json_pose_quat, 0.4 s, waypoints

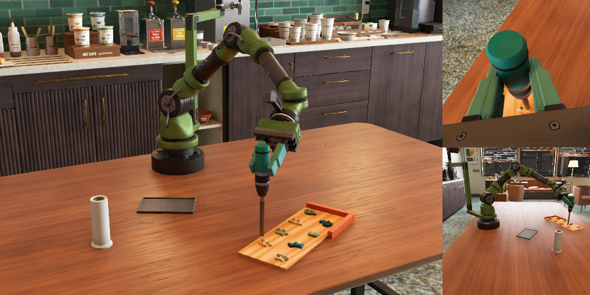R 390 -455 192, -14 -83 -53, -99 17 0, 33. Camera 664 -1599 605, -29 91 -30, 95 31 0
{"arm": {"position": [0.390, -0.455, 0.192], "rotation": [0.368, 0.563, -0.671, 0.313], "gripper": 0.033}}

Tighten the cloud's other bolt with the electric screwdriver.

{"arm": {"position": [0.391, -0.457, 0.187], "rotation": [0.369, 0.563, -0.670, 0.313], "gripper": 0.000}}
